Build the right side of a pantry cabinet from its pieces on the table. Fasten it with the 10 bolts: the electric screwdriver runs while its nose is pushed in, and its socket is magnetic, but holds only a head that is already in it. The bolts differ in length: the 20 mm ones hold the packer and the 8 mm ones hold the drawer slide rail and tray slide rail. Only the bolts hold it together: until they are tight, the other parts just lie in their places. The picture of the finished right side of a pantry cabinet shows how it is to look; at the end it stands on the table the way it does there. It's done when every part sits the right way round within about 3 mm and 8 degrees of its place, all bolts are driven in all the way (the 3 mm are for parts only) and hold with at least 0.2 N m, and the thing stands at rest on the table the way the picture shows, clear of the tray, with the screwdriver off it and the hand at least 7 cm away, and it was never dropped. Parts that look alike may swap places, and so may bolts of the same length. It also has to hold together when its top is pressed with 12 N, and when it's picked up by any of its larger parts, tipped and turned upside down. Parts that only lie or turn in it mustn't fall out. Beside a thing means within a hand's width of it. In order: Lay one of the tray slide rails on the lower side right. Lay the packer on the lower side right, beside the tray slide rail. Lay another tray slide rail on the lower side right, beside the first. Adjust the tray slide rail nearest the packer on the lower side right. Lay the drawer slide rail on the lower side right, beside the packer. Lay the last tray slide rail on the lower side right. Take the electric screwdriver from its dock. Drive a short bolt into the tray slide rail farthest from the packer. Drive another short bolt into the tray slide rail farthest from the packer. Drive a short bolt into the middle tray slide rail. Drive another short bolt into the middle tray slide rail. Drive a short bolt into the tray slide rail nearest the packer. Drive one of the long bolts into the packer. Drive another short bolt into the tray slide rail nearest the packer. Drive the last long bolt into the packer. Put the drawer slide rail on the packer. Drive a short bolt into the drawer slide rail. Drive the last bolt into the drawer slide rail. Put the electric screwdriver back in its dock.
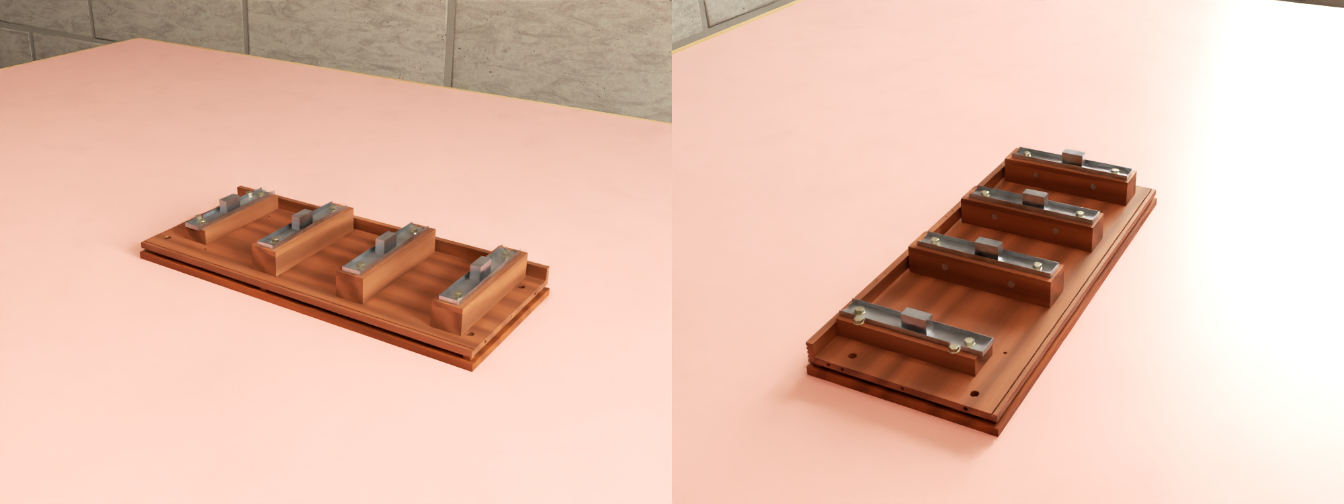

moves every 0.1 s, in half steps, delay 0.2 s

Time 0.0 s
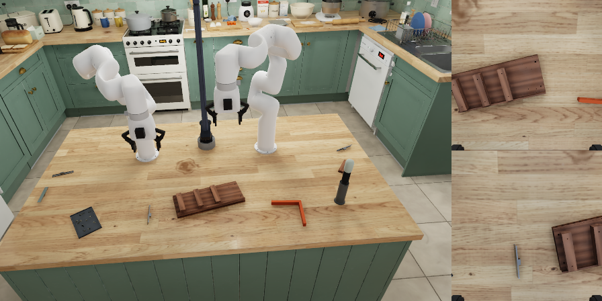C536 R415686508500600500600500507089e354622596 L500664519500600499600500506089e559615606

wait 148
R500500500500500500460
R499510496500504500460
R497520490500512500460
R496530487500524500500
R498530486500536500460
R498532484500548500500
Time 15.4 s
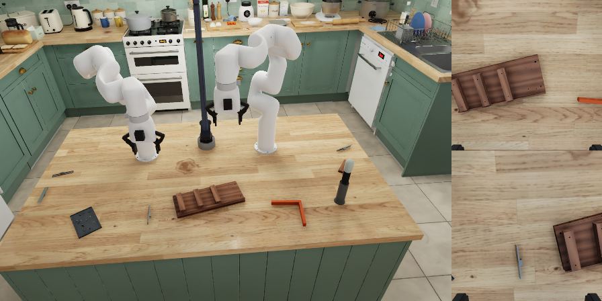C536 R415690507500600500600500498075e356621595 L500664519500600499600500506089e559615606

R500530484500556500500
R498532484498564500500
R498534486498566500500
R496532483500566500500
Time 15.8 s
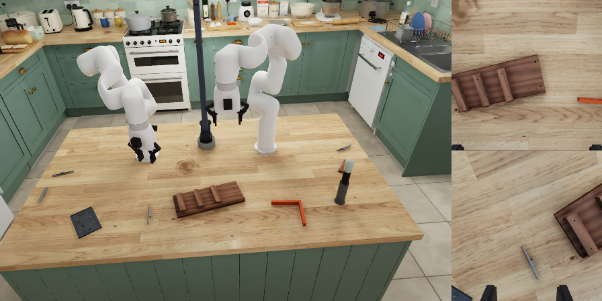C536 R415696504500600500592500461044e362619595 L500664519500600499600500506089e559615606

R496530483500566500500
R496530483498566500500
R494532483498564500500
R496530483500564500500
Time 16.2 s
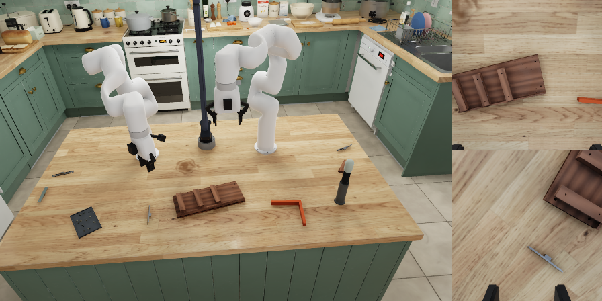C536 R414703500500600500563500422044e369617594 L500664519500600499600500506089e559615606

R498530486500564500500
R496528483498564500500
R496532483498564500500
R496534483500566500500
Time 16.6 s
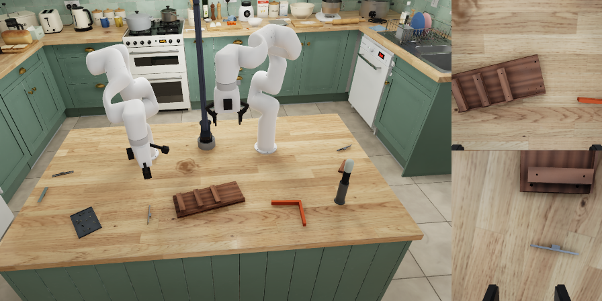C536 R413709497500600500522500402044e375616591 L500664519500600499600500506089e559615606

R498532486500566500500
R498530486498564500500
R498532486498566500500
R496534487500566500500
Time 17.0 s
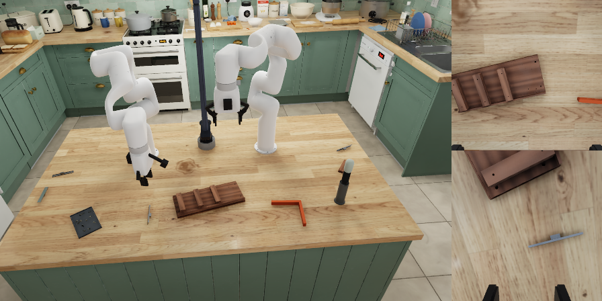C536 R413716493500600500475500403044e380615587 L500664519500600499600500506089e559615606

R496534485500566500500
R498532484498564500500
R498532486498566500500
R498532486500566500500
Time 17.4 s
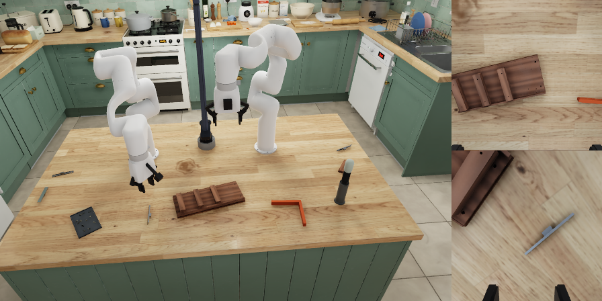C536 R412723490500600500434500425044e386615582 L500664519500600499600500506089e559615606

R496534485500566500500
R496532485500560500500
R496532485498556500500
R497534490498544500500
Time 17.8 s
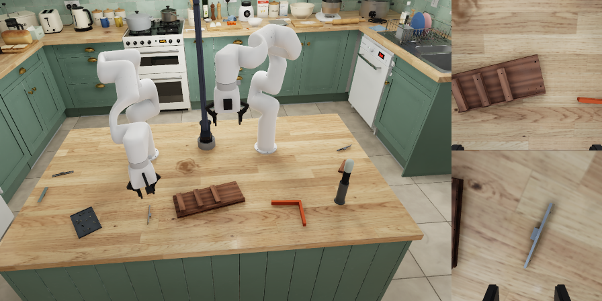C536 R411729487500600501407500463044e391616577 L500664519500600499600500506089e559615606

R497534490498530500500
R499534492500518500500
R499532496e527508481
R500520498
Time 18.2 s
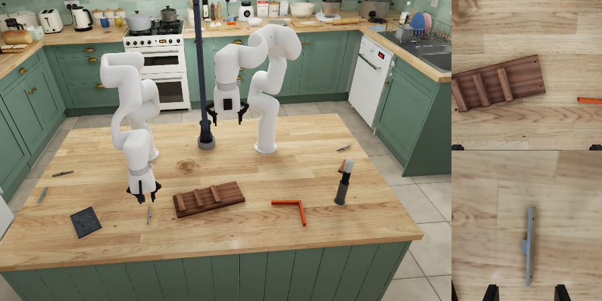C536 R411737485500600501401500486044e395618572 L500664519500600499600500506089e559615606

hold
R500500498
hold
hold
hold
